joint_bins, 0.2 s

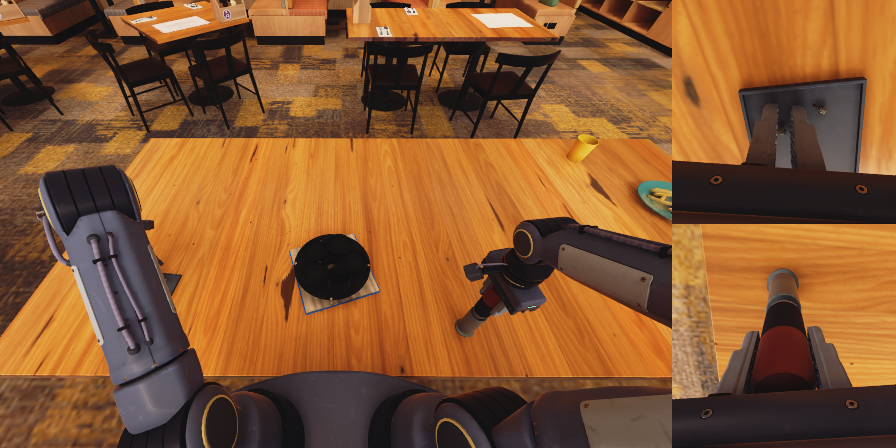R joints -12 -3 -26 128 -32 51 -95, 298 -331 172, 2 -7 -100, 99 16 1, 37. L joints 14 50 -45 82 25 46 -74, 433 522 15, 0 0 -100, -28 -96 0, 10. Torso joints 479. Base. Head 0 50. Camera 49 0 728, 64 0 -77, 0 -100 0

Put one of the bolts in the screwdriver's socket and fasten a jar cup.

128 128 128 128 128 128 128 1 128 128 128 128 128 128 128 0 128 128 128 128 128 128
